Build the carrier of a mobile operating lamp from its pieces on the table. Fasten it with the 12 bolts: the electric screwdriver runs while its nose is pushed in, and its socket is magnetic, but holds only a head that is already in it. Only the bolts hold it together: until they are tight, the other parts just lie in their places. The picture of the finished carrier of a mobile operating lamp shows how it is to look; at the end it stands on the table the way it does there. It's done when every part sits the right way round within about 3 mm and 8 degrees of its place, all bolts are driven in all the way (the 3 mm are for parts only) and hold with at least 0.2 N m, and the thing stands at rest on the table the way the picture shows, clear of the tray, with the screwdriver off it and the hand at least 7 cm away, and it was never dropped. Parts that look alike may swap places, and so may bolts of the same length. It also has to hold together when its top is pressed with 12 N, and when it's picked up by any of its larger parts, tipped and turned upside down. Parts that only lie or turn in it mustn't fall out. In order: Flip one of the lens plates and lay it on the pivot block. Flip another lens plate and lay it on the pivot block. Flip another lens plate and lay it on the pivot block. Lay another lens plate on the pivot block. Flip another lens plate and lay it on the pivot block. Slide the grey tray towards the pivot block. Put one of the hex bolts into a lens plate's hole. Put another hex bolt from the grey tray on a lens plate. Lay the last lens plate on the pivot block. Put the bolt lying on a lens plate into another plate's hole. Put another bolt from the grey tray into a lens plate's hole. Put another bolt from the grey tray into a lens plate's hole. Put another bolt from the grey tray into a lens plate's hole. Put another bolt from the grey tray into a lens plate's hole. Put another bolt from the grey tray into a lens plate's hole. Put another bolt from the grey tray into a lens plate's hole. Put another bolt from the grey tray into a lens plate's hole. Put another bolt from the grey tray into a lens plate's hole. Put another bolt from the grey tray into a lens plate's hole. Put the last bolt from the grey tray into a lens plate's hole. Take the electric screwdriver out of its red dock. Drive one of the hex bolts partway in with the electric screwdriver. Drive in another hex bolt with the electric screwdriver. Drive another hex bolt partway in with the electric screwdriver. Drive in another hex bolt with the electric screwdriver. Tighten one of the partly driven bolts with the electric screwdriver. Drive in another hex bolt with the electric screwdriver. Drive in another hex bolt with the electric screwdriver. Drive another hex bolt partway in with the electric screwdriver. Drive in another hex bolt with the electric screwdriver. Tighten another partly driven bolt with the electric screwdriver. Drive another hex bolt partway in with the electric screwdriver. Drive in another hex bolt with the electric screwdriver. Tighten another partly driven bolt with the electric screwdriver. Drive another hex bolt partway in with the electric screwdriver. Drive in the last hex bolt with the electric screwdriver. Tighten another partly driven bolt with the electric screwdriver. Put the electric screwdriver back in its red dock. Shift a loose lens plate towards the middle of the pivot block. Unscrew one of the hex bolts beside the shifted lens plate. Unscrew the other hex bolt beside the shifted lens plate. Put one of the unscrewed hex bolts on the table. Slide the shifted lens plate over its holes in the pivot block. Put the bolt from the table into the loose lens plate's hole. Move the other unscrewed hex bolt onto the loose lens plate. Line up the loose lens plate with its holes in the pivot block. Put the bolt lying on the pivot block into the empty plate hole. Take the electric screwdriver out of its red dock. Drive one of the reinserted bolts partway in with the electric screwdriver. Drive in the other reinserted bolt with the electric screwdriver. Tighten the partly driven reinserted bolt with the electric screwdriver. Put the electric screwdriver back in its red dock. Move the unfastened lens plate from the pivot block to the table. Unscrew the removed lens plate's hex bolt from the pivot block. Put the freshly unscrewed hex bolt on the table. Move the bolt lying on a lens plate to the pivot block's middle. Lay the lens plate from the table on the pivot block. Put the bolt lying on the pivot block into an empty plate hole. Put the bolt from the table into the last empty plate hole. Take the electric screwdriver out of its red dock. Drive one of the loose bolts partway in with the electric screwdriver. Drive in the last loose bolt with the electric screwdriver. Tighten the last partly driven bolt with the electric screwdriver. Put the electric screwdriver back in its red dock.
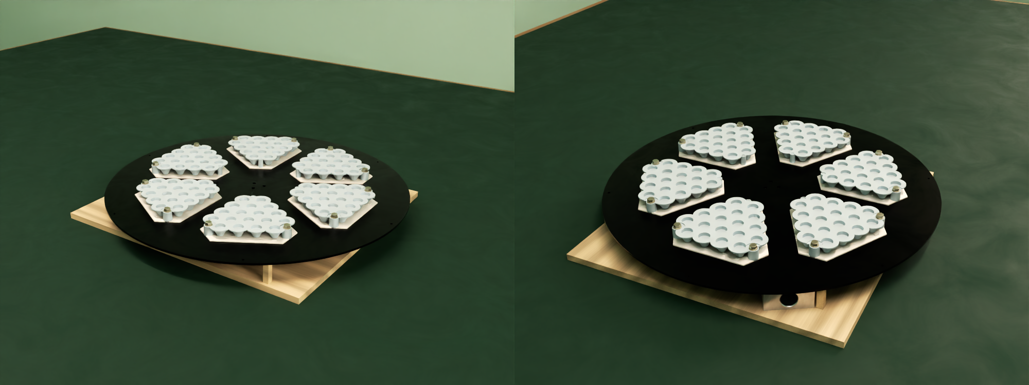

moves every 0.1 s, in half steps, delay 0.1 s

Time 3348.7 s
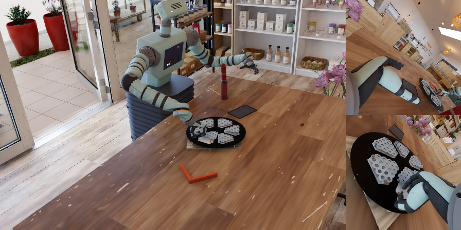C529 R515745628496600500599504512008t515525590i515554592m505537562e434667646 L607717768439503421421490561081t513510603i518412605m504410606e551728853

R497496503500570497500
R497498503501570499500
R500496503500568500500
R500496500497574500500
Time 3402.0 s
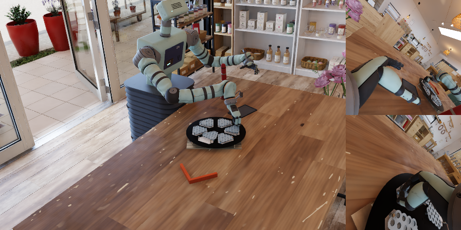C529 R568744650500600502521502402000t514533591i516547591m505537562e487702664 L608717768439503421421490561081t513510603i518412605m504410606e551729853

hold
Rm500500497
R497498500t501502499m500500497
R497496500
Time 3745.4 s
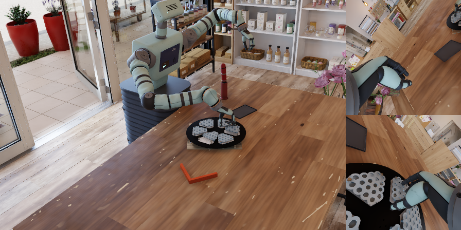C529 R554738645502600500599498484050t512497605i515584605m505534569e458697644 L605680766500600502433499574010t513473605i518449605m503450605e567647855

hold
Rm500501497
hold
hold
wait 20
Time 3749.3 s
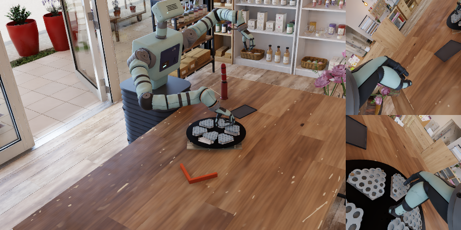C529 R548738642502600500598498482038t513504599i513572596m505536563e450696642 L606680766500600502433499574010t513473605i518449605m503450605e567647855

R421492462501508504500t501511494i501490497
R417494461501508504500t501511497i501490499
R414496464500510503500t501510499i501489500
R418498465500508503500t501510499i501495500
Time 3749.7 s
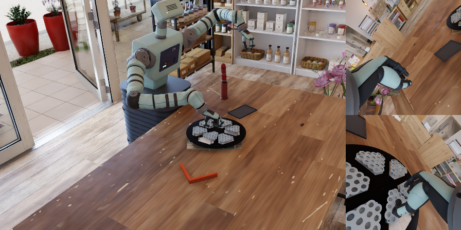C529 R531737634500600500597500476019t514516591i514560591m505536563e433691640 L605680766500600502433499574010t513473605i518449605m503450605e567647855

R428500470501506501500i501495500
R445504475501506501500
R468510484t500497499i501494498m500500499
R483512491500502503500t500505497i502488494m500500498
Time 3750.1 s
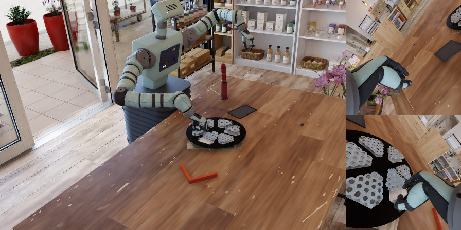C529 R517738628500600500596501471008t515524590i515554592m505536562e423687641 L605680766500600502433499574010t513473605i518449605m503450605e567647855

R493510496t501514493i503483490m500500497
Rt502516493i503486492m500500497
R499500501t500496503i498510505m500500502
Rt500493503m500500502
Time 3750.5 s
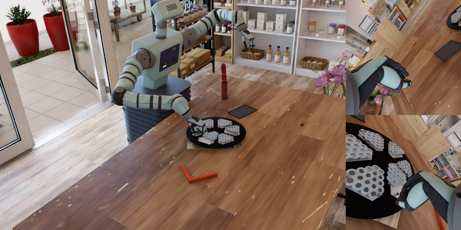C529 R516740627498600501595502470000t515532586i517542585m505536559e423687641 L605680766500600502433499574010t513473605i518449605m503450605e567647855

Rt500493503
Rt500497502m500500501
hold
hold
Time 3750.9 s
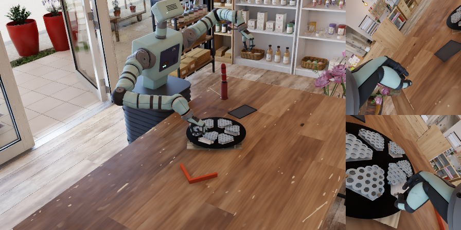C529 R516740627498600501595502470007t515525591i515554591m505536562e423687641 L605680766500600502433499574010t513473605i518449605m503450605e567647855

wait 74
R499498501500502500500
R499498501500508500500
R499498501500518500500
R499498501500528500500
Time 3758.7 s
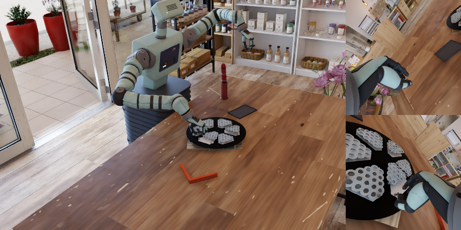C529 R516740627498600501593502463007t515525591i515554591m505536562e423688641 L605680766500600502433499574010t513473605i518449605m503450605e567647855

R499498501499534499500
R499498501499536499500
R499500501500538500500
R499500501500538500500
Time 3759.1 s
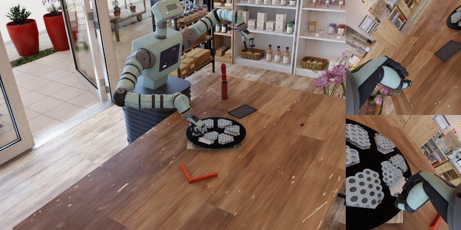C529 R516741627499600501579502439007t515525591i515554591m505536562e424689641 L605680766500600502433499574010t513473605i518449605m503450605e567647855

R499498501500538500500
R499500501500538500500
R499500501500536500500
R499500501500536500500
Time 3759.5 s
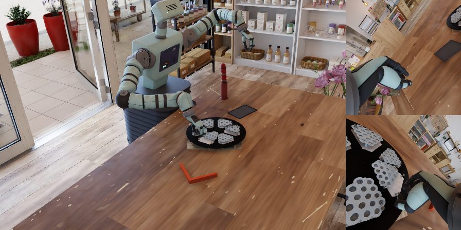C529 R517741627500600502559502419007t515525591i515554591m505536562e428692642 L605680766500600502433499574010t513473605i518449605m503450605e567647855

R499500501499538501500
R500500503499538501500
R500500503500538500500
R499500501500536500500
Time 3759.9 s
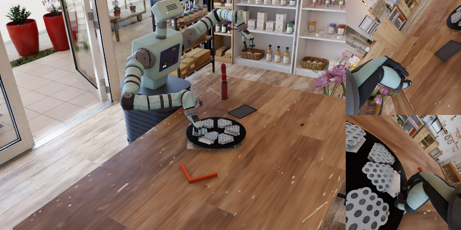C529 R517742627500600502533502406007t515525591i515554591m505536562e434696642 L605680766500600502433499574010t513473605i518449605m503450605e567647855

R497502503500534500500
R499502501500526500500
R499502501499514501500
R497504500499506501500
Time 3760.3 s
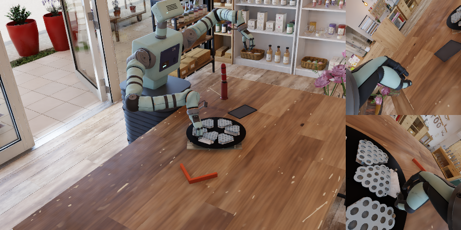C529 R518743627500600502514502401007t515525591i515554591m505536562e438698642 L605680766500600502433499574010t513473605i518449605m503450605e567647855

R497504503
R497502503
hold
hold
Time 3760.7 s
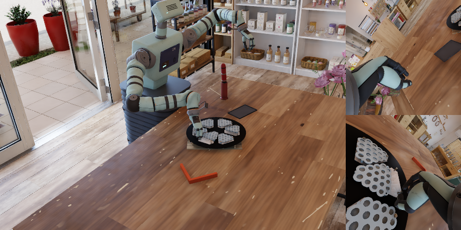C529 R517744627500600502513502401007t515525591i515554591m505536562e438698643 L605680766500600502433499574010t513473605i518449605m503450605e567647855

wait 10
R499498499
R499498496500498500500
R499498496500496500500
hold
hold
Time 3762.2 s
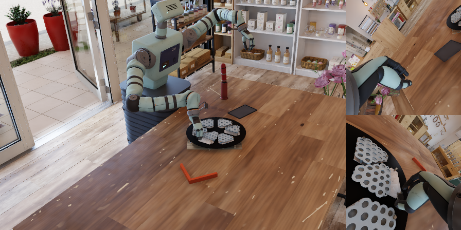C529 R517744626500600502515502401007t515525591i515554591m505536562e438698643 L605680766500600502433499574010t513473605i518449605m503450605e567647855

R499496501
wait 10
Rt500504500i500498500
Rt500506500i501495500
hold
Ri501495500
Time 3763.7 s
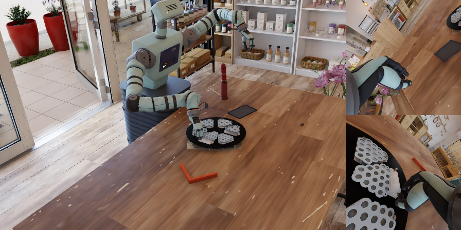C529 R517744626500600502515502401001t515530591i515550591m505536562e438698642 L605680766500600502433499574010t513473605i518449605m503450605e567647855

Ri500495500
Rt500496499i500495500
Rt500496500i500495500
Rt500500499i500499500
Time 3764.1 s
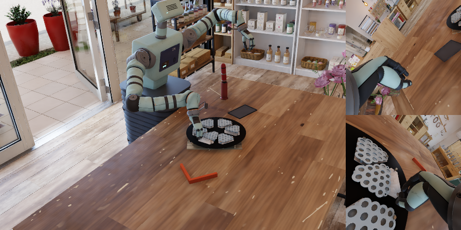C529 R517744626500600502515502401000t515528590i516545592m505536562e438698643 L605680766500600502433499574010t513473605i518449605m503450605e567647855

Rt500504499i500499499m500500499
Rm500500497
Rt500504499i500498499
Rm500500497
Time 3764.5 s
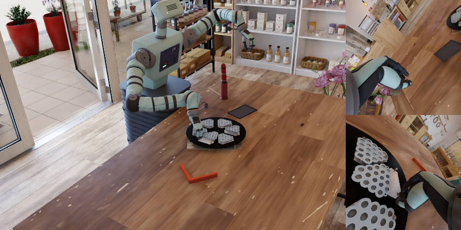C529 R517744626500600502515502401000t515531590i516545591m505536560e438698642 L605680766500600502433499574010t513473605i518449605m503450605e567647855

Rm500500497
hold
Rm500500498
Rm500501498
hold
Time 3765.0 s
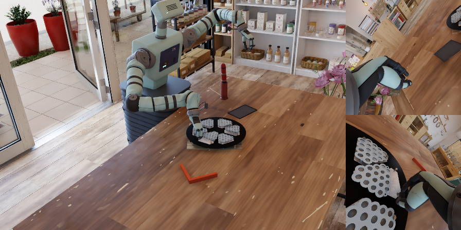C529 R517744626500600502515502401000t515531590i516545592m505537556e438698642 L605680766500600502433499574010t513473605i518449605m503450605e567647855

hold
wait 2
R499498501500498500500
R499498501500488500500
R499498501499476499500i501497498
